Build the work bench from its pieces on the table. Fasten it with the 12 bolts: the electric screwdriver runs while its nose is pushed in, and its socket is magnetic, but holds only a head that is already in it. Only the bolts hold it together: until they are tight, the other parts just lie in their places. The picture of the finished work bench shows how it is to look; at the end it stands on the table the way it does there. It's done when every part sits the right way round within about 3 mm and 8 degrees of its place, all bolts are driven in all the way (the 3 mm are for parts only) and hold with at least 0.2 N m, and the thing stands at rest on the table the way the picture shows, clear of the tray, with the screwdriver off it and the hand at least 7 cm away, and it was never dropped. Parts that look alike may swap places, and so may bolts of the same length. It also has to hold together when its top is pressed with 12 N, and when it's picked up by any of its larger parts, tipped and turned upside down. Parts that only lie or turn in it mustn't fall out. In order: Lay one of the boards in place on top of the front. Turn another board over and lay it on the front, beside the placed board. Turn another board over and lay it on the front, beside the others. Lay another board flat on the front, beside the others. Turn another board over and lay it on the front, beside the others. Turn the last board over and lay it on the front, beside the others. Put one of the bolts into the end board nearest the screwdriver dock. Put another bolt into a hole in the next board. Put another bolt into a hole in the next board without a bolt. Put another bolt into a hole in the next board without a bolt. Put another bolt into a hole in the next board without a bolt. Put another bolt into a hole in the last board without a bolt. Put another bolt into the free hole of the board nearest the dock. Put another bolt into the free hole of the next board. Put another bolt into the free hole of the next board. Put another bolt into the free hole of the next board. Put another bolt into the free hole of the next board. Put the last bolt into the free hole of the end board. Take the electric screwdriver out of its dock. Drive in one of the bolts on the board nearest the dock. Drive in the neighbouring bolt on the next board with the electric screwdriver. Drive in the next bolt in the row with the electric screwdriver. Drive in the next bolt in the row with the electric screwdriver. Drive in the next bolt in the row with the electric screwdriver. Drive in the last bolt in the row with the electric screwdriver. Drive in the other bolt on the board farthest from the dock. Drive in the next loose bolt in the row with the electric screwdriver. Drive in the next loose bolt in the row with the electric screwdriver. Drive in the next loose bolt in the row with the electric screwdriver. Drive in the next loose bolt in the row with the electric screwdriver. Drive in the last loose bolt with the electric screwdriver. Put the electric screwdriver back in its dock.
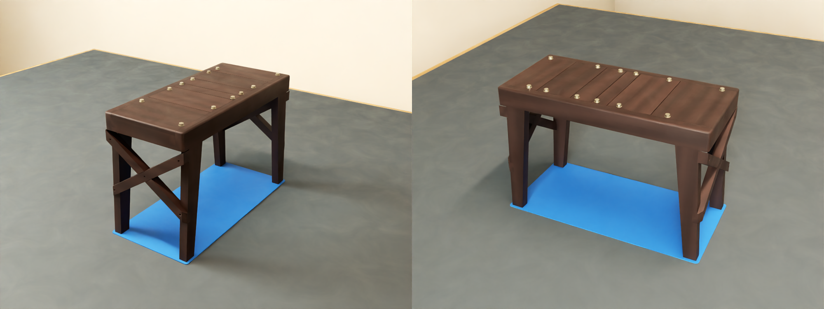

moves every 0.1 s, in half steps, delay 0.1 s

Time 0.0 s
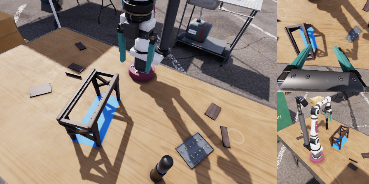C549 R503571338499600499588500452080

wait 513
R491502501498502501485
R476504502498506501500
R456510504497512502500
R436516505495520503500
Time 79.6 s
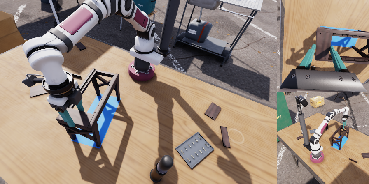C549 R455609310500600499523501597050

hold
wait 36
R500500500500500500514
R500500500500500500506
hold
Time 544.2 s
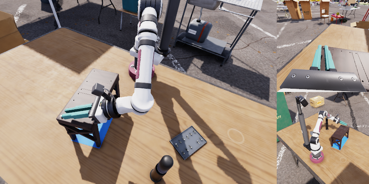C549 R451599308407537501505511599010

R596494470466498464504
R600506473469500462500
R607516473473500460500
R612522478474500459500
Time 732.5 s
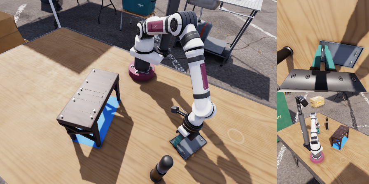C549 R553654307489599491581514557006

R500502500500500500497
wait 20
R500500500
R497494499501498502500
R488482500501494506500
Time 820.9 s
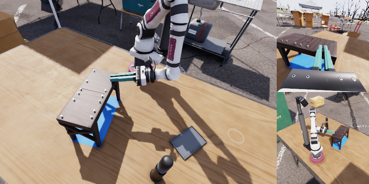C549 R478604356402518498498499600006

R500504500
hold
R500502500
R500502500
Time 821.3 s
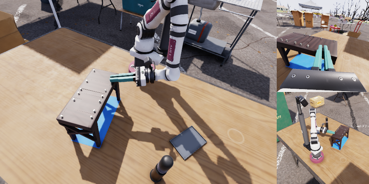C549 R478605356402517498498499600006

hold
hold
hold
hold
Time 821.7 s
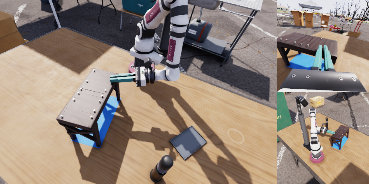C549 R478605356402518498498499600006

hold
hold
R500502500
R500504500
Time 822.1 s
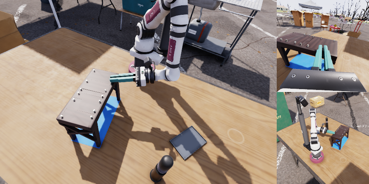C549 R478605356402518498498499600006

R500504500
R500504500500500500514
R500502500500500500505
hold
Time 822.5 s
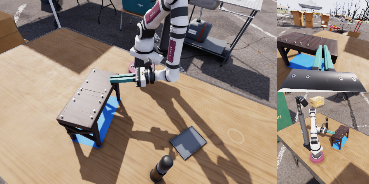C549 R478606356402517498498499600007

hold
hold
hold
hold
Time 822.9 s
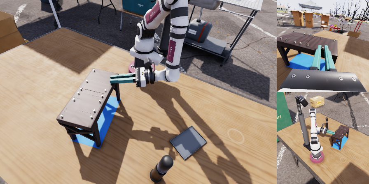C549 R478606356402517498498499600011

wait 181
R502498499
R506492499497500499500
R509482495493504495540
R509476488481508488540
R509474479469514478540
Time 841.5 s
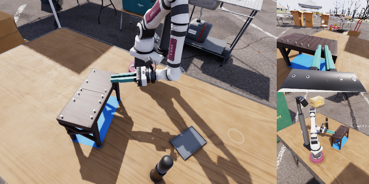C549 R479604355402519499499501600011

R509474467460522470540
R510478457452524465535
R513484451450524462500
R517486444450524462500
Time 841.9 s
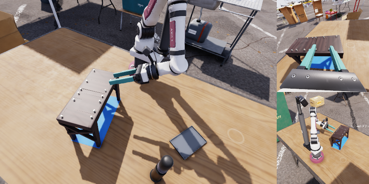C549 R481598349409540505517528594056

R522486437451524459500
R527488431453522458500
R533490428453520458500
R539492423454520455500
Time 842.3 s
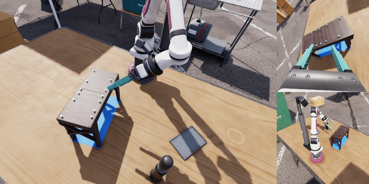C549 R486595335426568501546550573062

R546494416454518452500
R554496414454518452500
R560498412455518450500
R569500412459518448500
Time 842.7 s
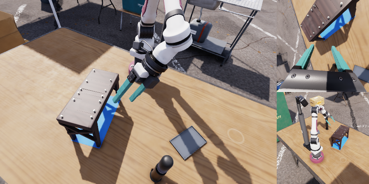C549 R496594317452586483574550546062

R578502414461516448500
R586504416464516449500
R588508420468518449500
R579514429475516452500
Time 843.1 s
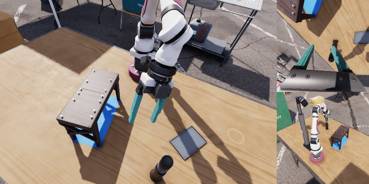C549 R512594298482591462594527522062

R566524442481512463500
R546534455488508475500
R523540468492504486500
R509538479
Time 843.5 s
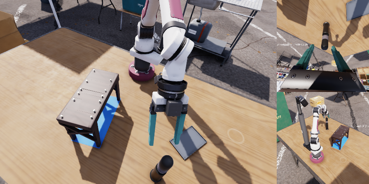C549 R527599284502586450600502508062

R505532488
R501520495
R501508497
hold
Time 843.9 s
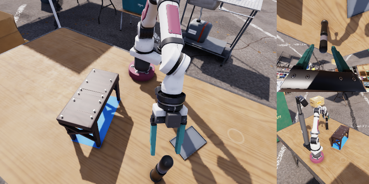C549 R527604281503586449600501508062

R501502502
hold
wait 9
R500502500
R501510495
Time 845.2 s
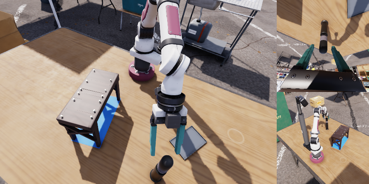C549 R527604282504586449600501509062

R502520487
R503532482
R503540477
R504542475
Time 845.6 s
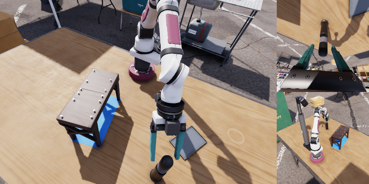C549 R528611278503586449600501509062

R503540477
R503534482
R503528485
R503518489
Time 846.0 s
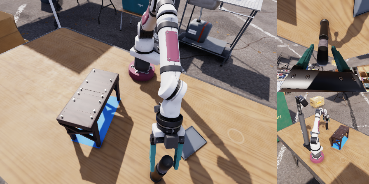C549 R529619273503586449600501509062

R501512495
hold
hold
hold
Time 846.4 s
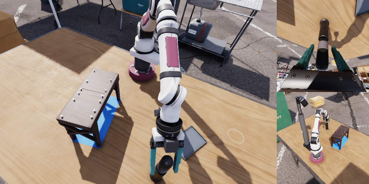C549 R529620273504586449600501509062

R500500500502500499460
R500500500502500499460
R499500498500500500460
R500500500500500500460
R500500500500500500460
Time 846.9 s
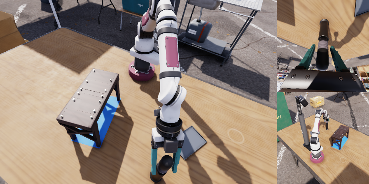C549 R529620273504586449600501509046

R500500500500500500466
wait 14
R500498500
R500494500
R500480500
R501464502
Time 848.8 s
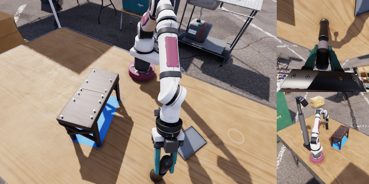C549 R529619273504586449600501509035

R501446502
R500432500
R500420500
R500418500
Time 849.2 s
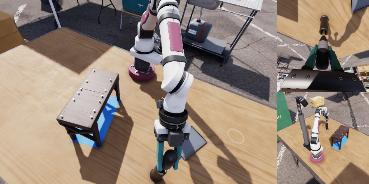C549 R529605273504586449600501509035

R494418501
R485418502498504501500
R466428508500508500500
R440440516500514500500
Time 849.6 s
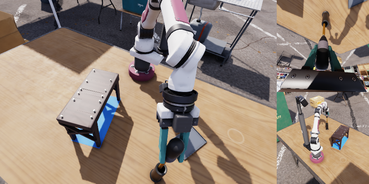C549 R526590274503586449600501507035

R418452522500520500500
R408458528500524500500
R405460536500526500500
R407462542501526502500
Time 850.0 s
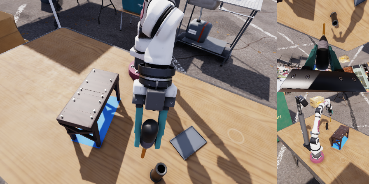C549 R506578280495586449599500489035

R409462546501526502500
R410462547498526501500
R410462552498526501500
R411464558501528502500
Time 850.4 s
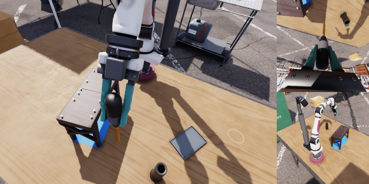C549 R487570291485585450596500471035

R414468563501528502500
R416472567501528502500
R426484561502526499500
R444502548504520500500
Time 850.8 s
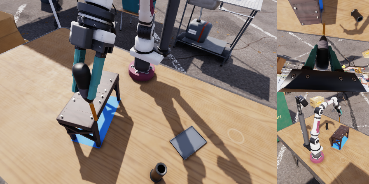C549 R470565304476585454588500453035

R466518529503514501500
R484528512
R496526505
R502518503
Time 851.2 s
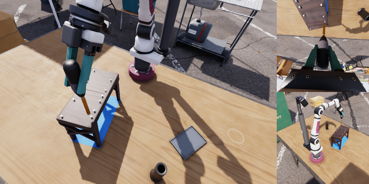C549 R465569308473586456585500448035

R501510502
hold
R501500502
hold
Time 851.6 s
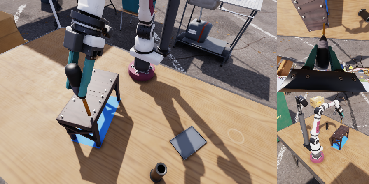C549 R465571308473586457585500448035

hold
R500498500
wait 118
R502502499
R502504499
R501506497
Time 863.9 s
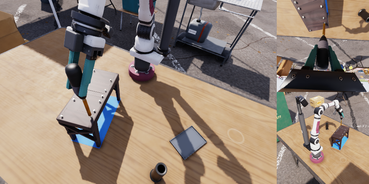C549 R465572308473586457585500448035

R501508497
R502508499
R500508500
R500512500502500499500
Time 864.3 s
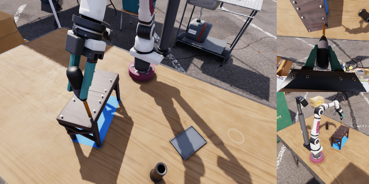C549 R466573308473586456585501448035

R500512500
R502514499
R503516498
R502516496
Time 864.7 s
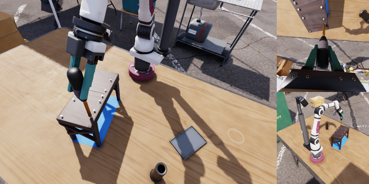C549 R466574308473587458585502448035

R499518498
hold
hold
hold
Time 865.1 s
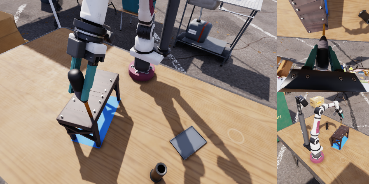C549 R466575308473586458585501448035

R500512500
hold
R500514500
hold
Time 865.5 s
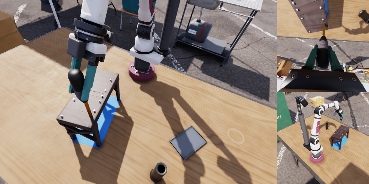C549 R466575308473586457585501448035

hold
hold
hold
hold
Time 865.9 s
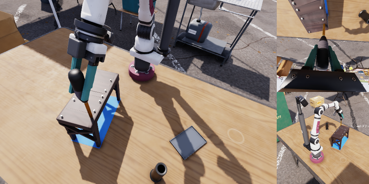C549 R466575308473586457585501448035

hold
hold
R499514498
hold
